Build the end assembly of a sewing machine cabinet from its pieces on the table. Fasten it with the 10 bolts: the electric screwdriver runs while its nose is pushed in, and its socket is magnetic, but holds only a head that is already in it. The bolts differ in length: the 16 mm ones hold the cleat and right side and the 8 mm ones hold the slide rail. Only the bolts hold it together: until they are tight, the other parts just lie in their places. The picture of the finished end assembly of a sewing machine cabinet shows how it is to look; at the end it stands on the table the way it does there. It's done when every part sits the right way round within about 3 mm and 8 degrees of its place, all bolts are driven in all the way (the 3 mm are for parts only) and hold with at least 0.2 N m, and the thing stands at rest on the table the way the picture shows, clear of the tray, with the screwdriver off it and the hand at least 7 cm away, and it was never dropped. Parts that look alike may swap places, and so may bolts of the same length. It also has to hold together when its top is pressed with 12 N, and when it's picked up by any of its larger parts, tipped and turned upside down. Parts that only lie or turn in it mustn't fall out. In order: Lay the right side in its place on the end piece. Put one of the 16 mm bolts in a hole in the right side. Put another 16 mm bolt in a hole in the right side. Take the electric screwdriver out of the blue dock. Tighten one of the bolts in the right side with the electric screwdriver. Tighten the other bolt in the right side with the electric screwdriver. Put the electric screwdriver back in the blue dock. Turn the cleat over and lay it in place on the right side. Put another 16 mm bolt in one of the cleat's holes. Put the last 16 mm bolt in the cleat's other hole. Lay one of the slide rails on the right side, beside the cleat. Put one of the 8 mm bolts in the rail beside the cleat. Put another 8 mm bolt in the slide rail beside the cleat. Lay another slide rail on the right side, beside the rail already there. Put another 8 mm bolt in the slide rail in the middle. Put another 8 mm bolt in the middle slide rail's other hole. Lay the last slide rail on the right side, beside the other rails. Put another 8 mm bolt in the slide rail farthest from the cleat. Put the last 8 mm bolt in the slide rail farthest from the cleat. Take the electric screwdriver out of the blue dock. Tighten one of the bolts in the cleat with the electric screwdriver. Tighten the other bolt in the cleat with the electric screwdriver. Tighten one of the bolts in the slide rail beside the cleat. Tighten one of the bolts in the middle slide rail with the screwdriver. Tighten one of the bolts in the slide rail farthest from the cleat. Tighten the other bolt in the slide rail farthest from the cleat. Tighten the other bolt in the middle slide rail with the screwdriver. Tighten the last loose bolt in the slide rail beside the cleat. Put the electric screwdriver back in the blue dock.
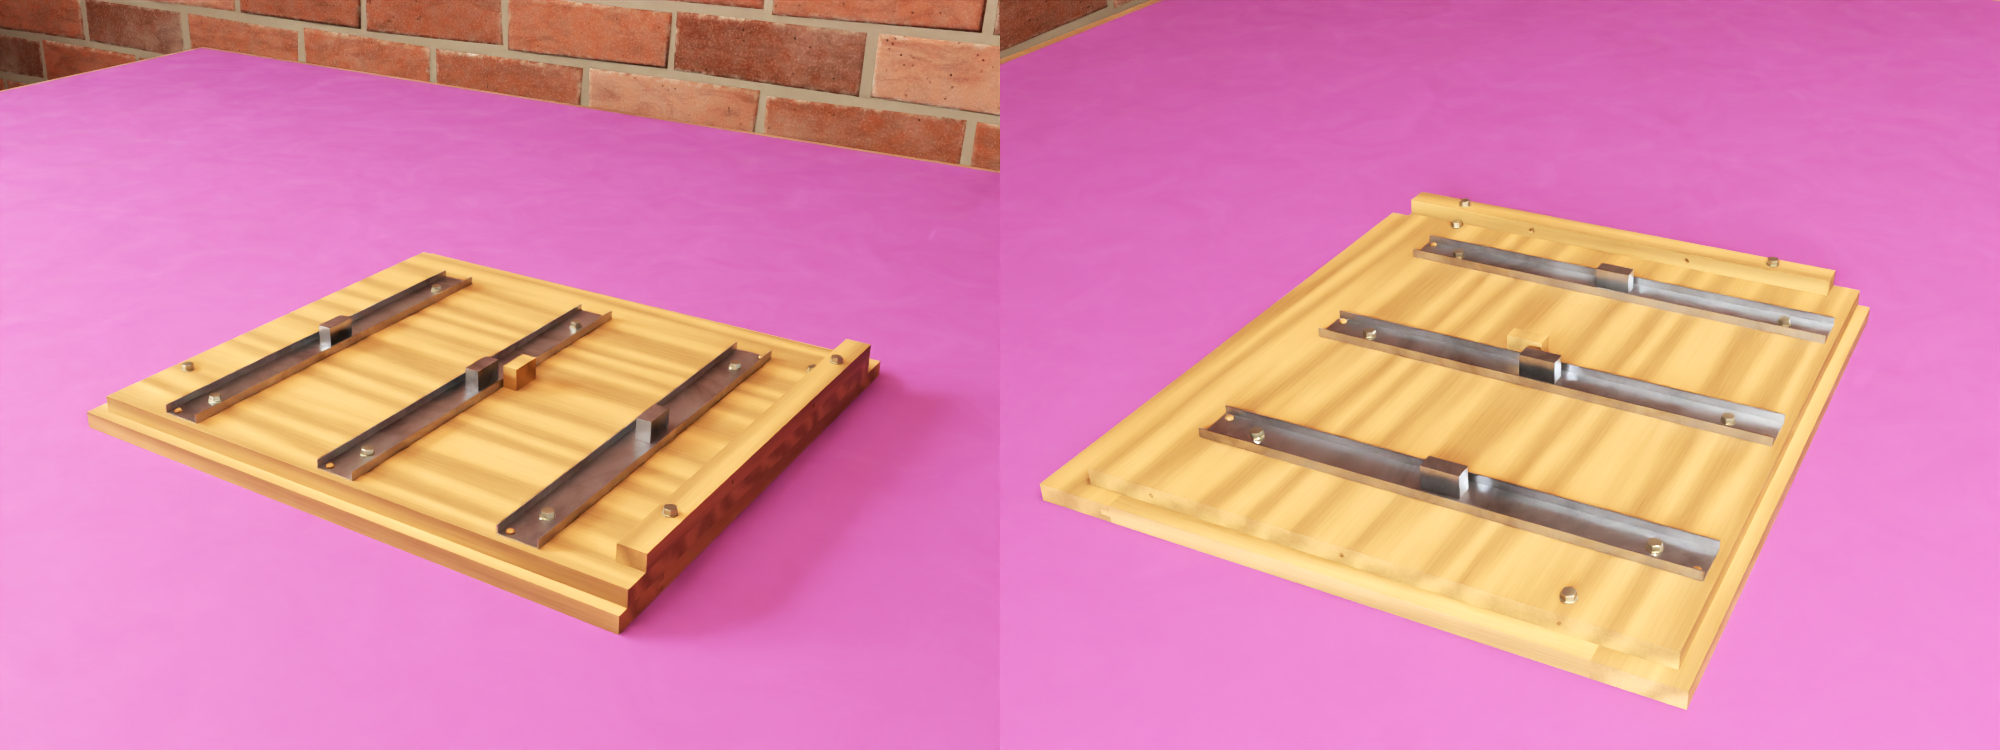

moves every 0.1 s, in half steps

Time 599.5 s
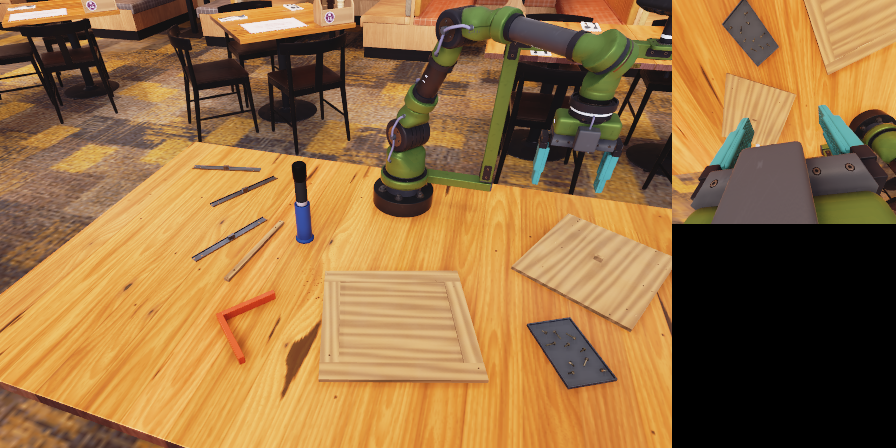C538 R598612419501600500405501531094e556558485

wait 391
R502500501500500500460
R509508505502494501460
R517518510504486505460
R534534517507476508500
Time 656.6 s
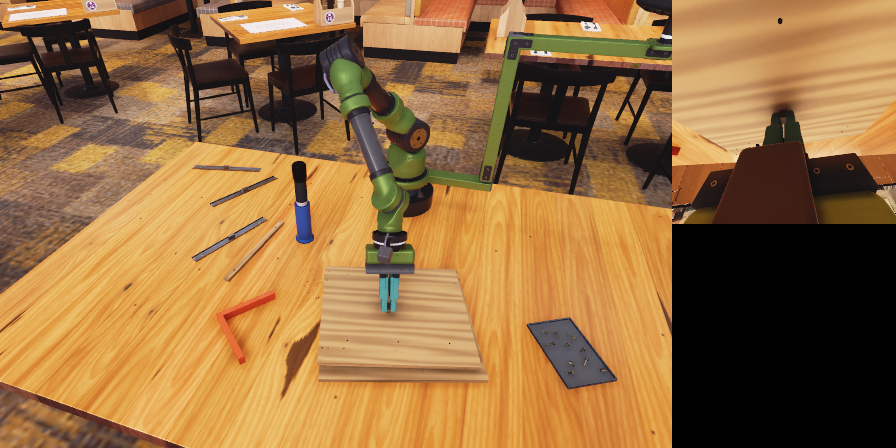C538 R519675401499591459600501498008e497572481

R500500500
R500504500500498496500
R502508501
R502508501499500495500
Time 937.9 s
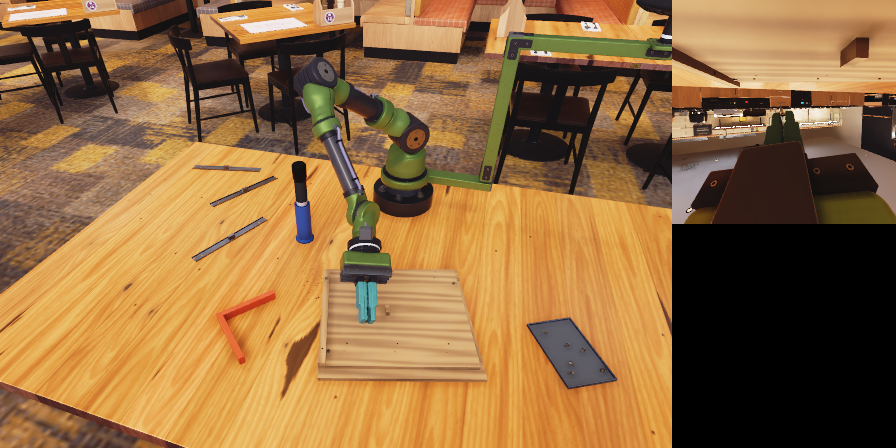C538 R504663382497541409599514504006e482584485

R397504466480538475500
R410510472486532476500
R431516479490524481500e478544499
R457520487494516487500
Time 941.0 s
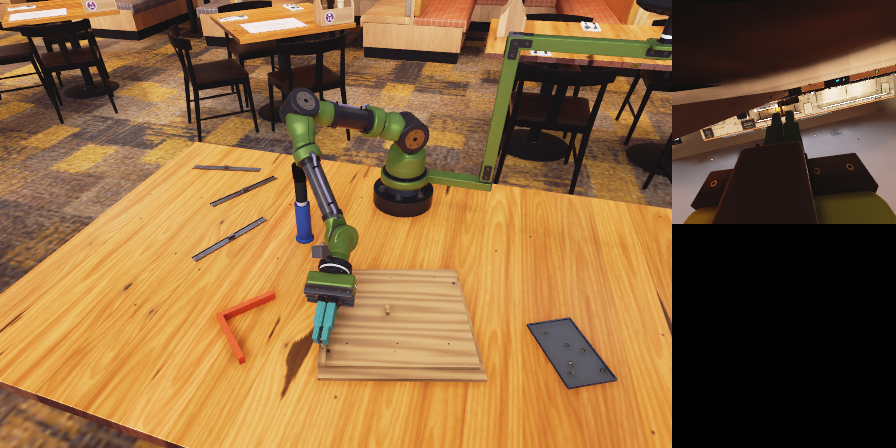C538 R485669377482532407598496479006e472601486

R500506500
R502504501
R500504500
R500506500
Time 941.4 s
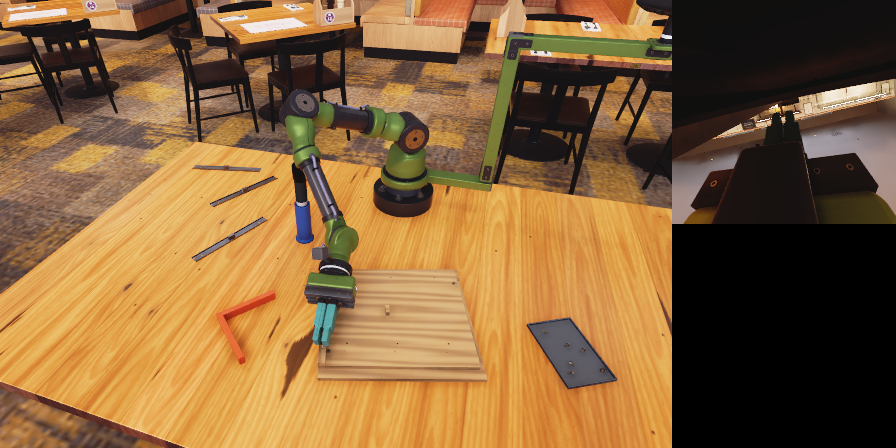C538 R485670377482532407598496479006e471602486

hold
hold
hold
hold
hold
hold
hold
hold
hold
hold
hold
hold
hold
hold
hold
hold
R502504501
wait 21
R501504503
R501502503
hold
hold
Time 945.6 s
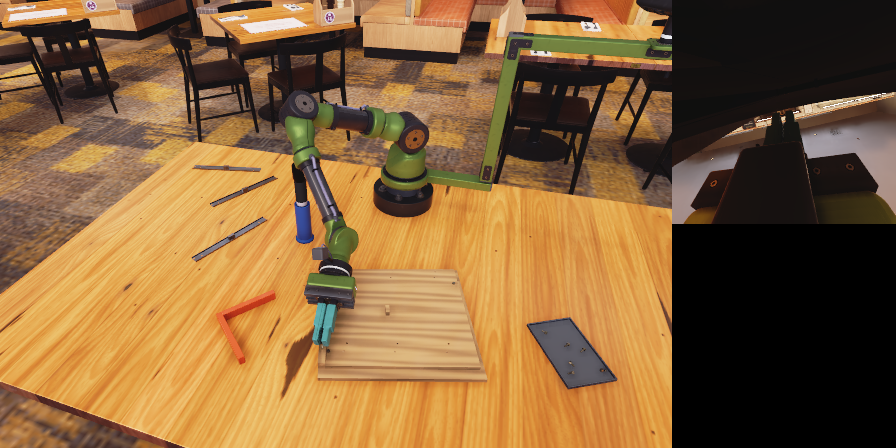C538 R485670377482532407598496479006e471602486

R501502503
hold
hold
hold
hold
hold
hold
hold
hold
hold
hold
hold
hold
hold
hold
hold
R499504502
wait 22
R498502499
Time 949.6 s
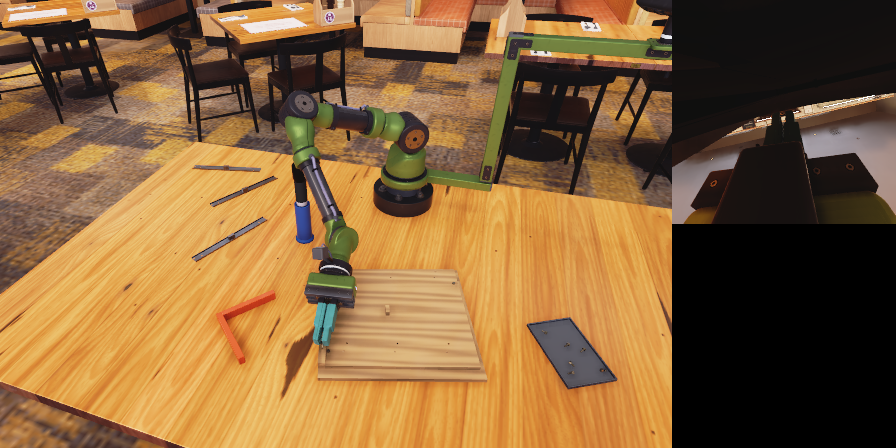C538 R485670377482532407598496480006e471602486

hold
hold
hold
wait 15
R499504502
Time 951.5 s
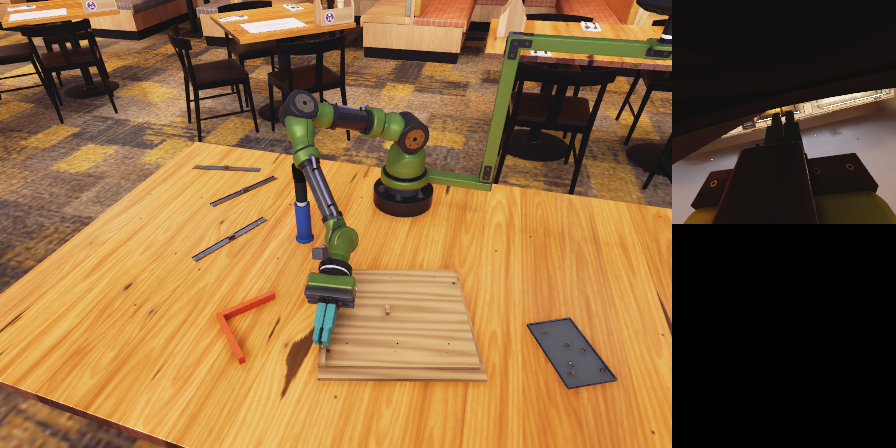C538 R485670377482532407598496480006e471602486

hold
hold
hold
hold
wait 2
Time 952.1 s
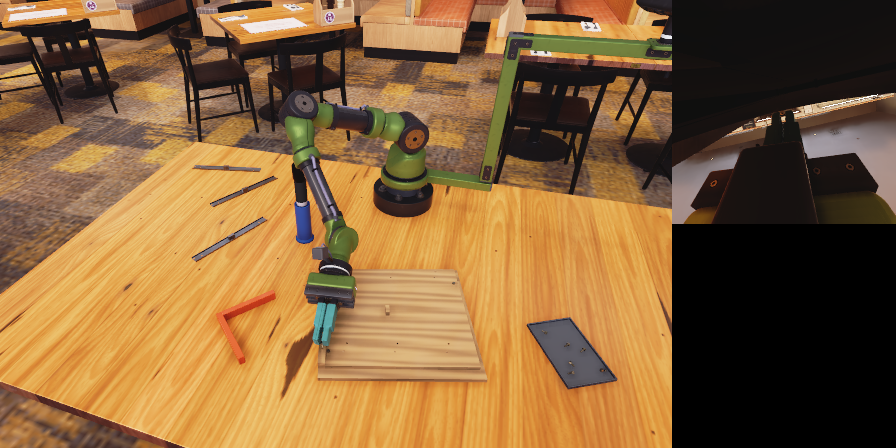C538 R485670377482532407598496480006e471602486

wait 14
R498504499
R498502499
R499500497
R499502497
hold
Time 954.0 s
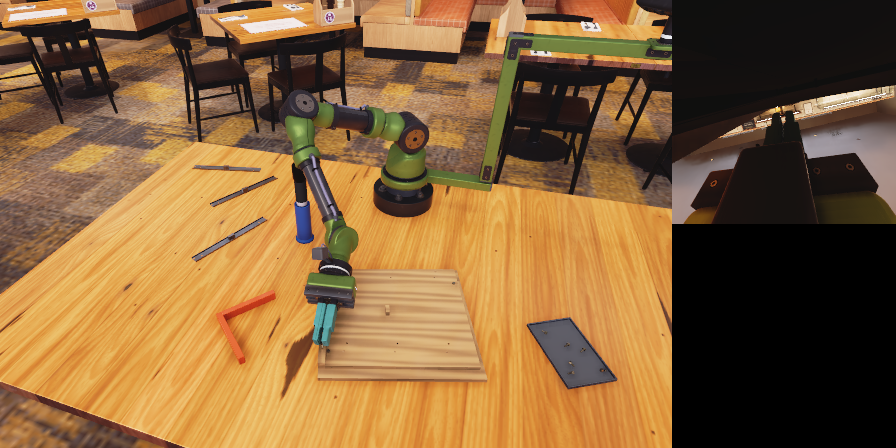C538 R485670377482532407598496479006e471602486

R498502499
hold
hold
hold
hold
hold
hold
hold
hold
hold
hold
hold
hold
hold
hold
hold
R498504499
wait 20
R500502500
hold
R502502501
hold
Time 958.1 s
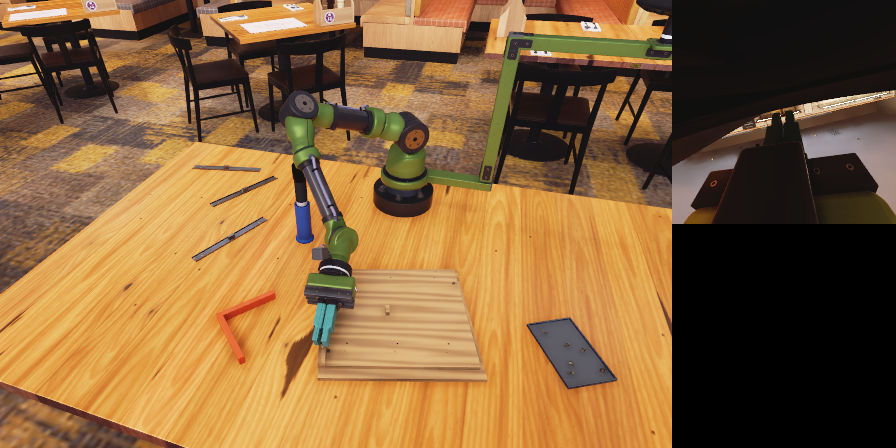C538 R484670377482532407598496479006e471602486

hold
hold
hold
hold
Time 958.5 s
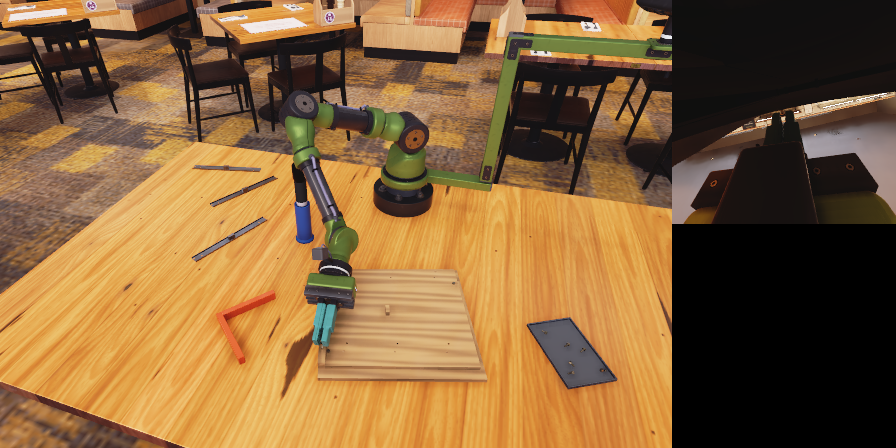C538 R484670377482532407598496479006e471602486

hold
hold
hold
hold
hold
hold
hold
hold
hold
hold
hold
hold
R502504501
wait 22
R502502501
hold
hold
R503502502
hold
hold
hold
hold
hold
hold
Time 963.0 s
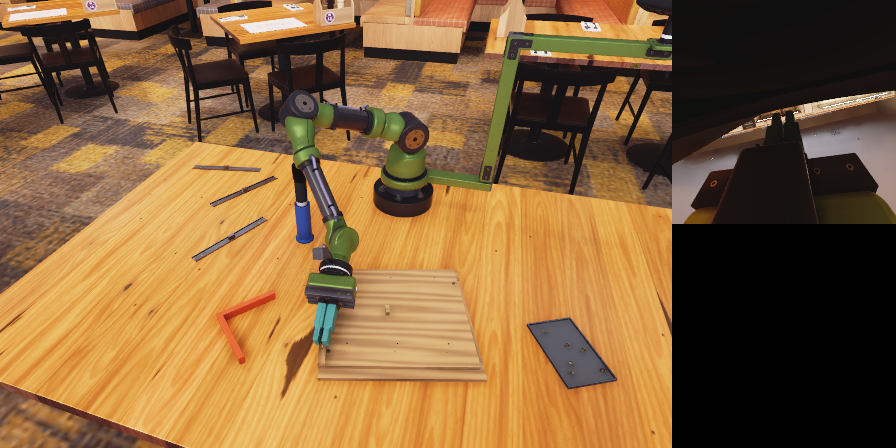C538 R485670377482532407598496479006e471602486

hold
hold
hold
hold
hold
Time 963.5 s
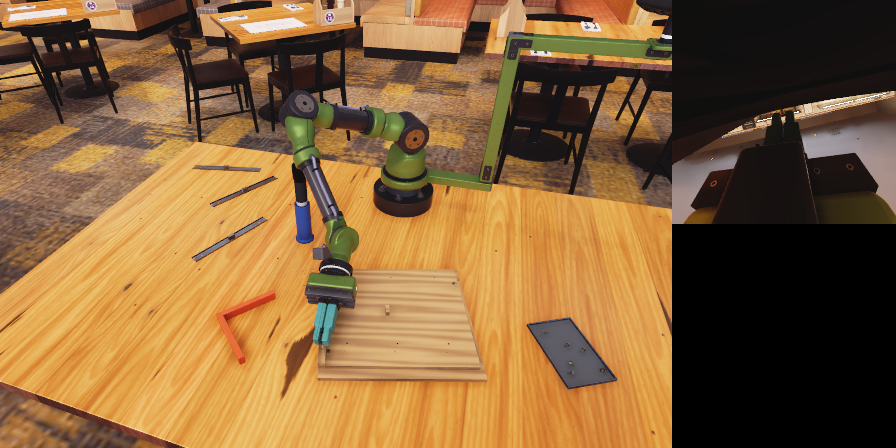C538 R485670377482532407598496479006e471602486

hold
hold
hold
hold
R500504500
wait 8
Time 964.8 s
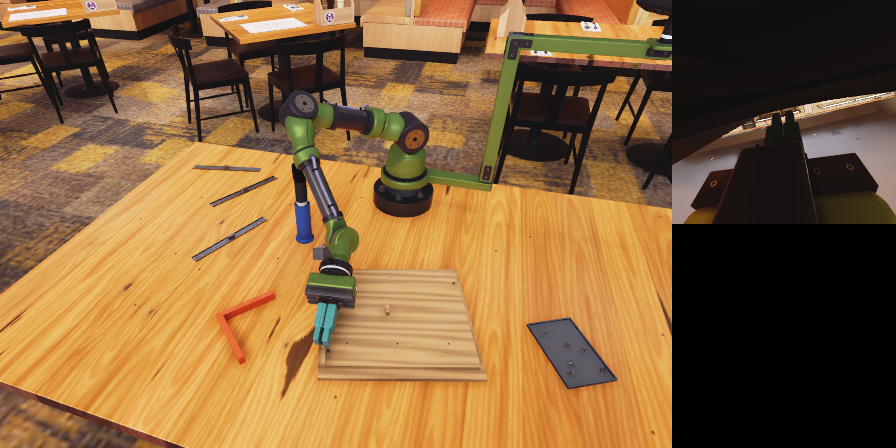C538 R485670377482532407598496479006e471602486

hold
hold
hold
hold
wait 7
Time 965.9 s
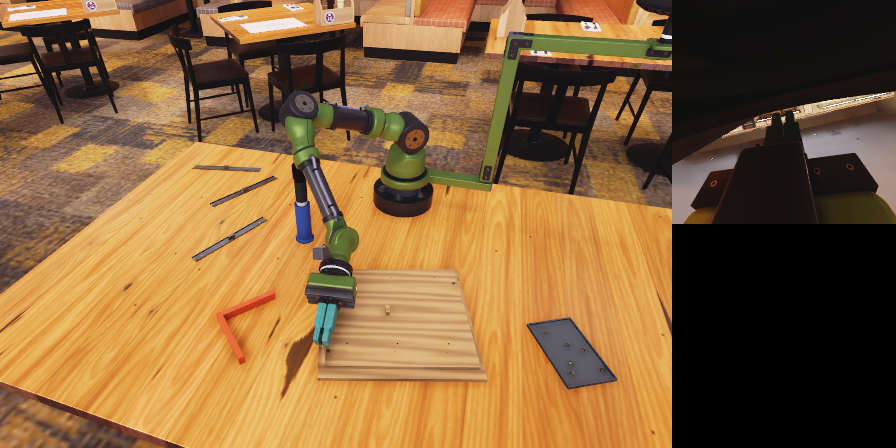C538 R485670377482532407598496479006e471602486

hold
hold
hold
R498502499
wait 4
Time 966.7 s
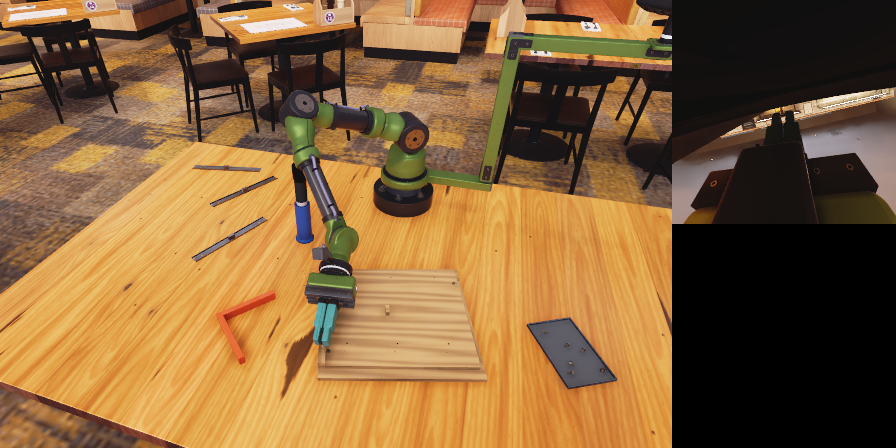C538 R485670377482532407598496480006e471602486

hold
hold
hold
hold
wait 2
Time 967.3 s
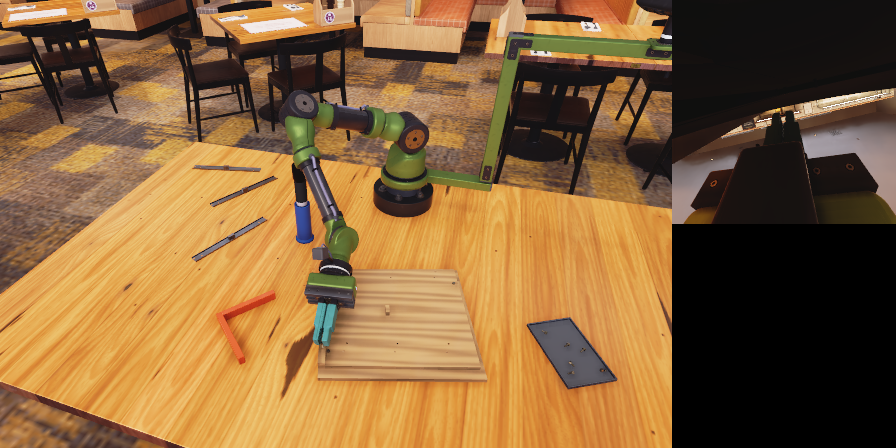C538 R485670377482532407598496480006e471602486

hold
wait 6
R498504499
hold
hold
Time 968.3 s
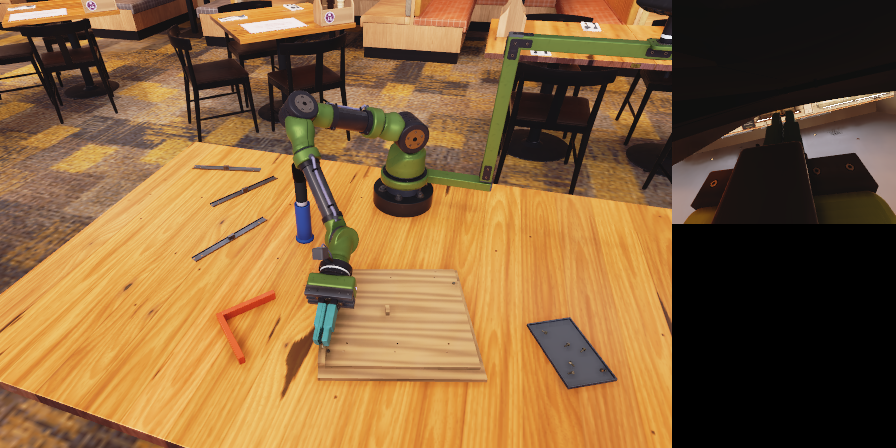C538 R485670377482532407598496480006e471602486

hold
hold
hold
hold
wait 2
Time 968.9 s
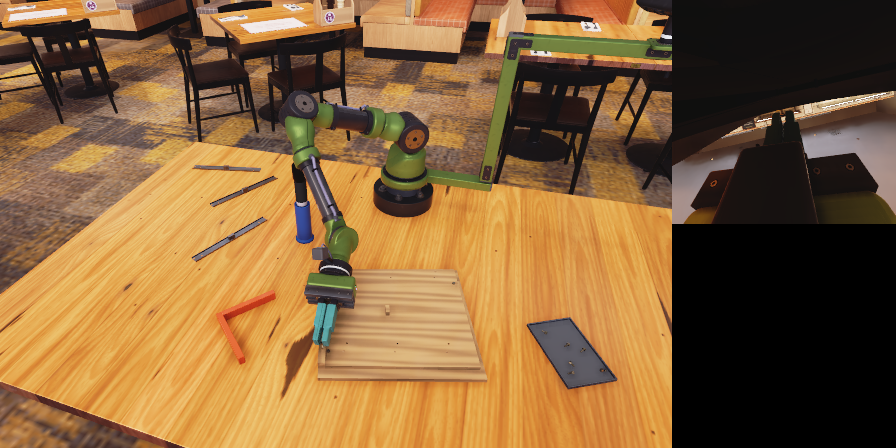C538 R485670377482532407598496480006e471602486

hold
R500504500
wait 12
R499502497
hold
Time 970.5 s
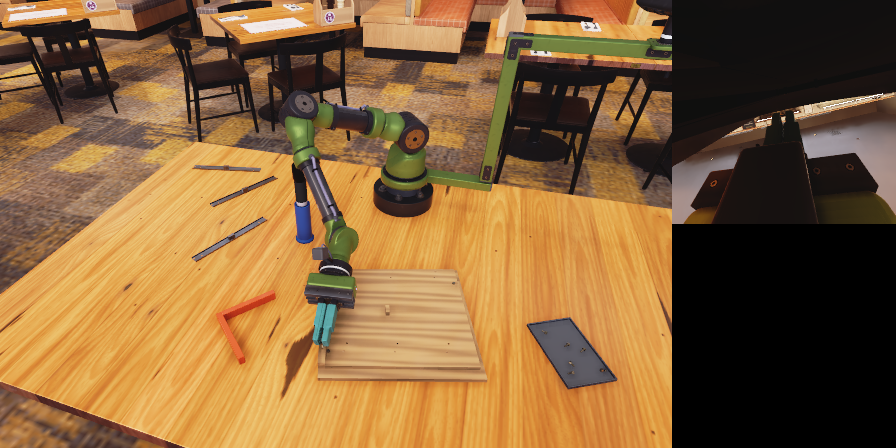C538 R485670377482532407598496479006e471602486

hold
hold
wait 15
R501504498
R501506498
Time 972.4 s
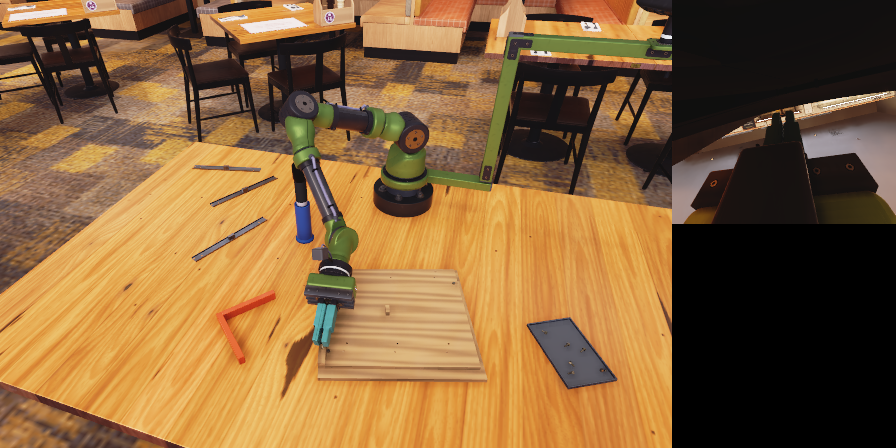C538 R485670376482532407598496479006e471602486

R501508498
R500510500
R500500500500500500500
hold
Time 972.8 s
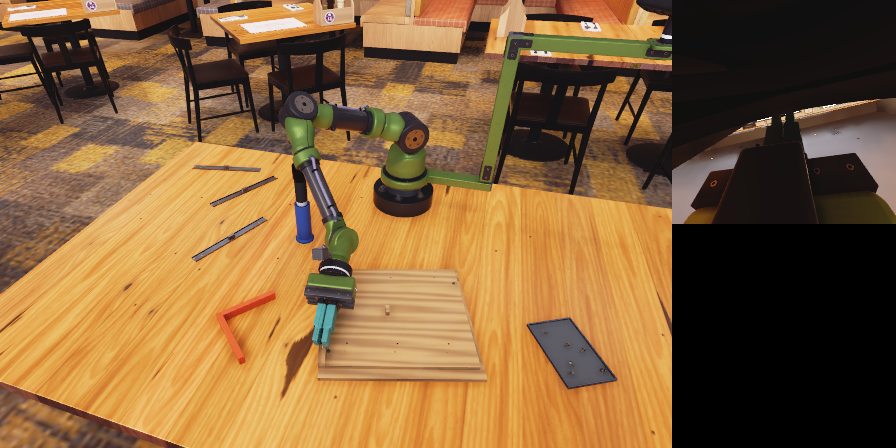C538 R485670377482532407598496479006e471603486

hold
hold
hold
hold
